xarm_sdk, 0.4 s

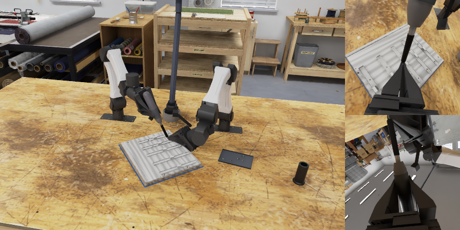R 362 -9 222, 71 70 7, -69 67 28, 31. L 370 55 113, -14 -73 -66, -98 18 1, 2. Camera 1373 222 798, -86 -14 -49, -17 99 2
right.set_servo_cartesian([361.9, -8.8, 222.3, 75.9, 73.4, 121.2])
right.set_gripper_position(352)
left.set_servo_cartesian([370.4, 54.9, 112.9, 179.3, -48.4, -100.1])
left.set_gripper_position(27)

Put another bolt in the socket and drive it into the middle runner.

right.set_servo_cartesian([361.5, -9.3, 222.0, 89.5, 69.8, 122.1])
right.set_gripper_position(301)
left.set_servo_cartesian([370.4, 54.9, 112.9, 179.4, -48.4, -100.2])
left.set_gripper_position(14)
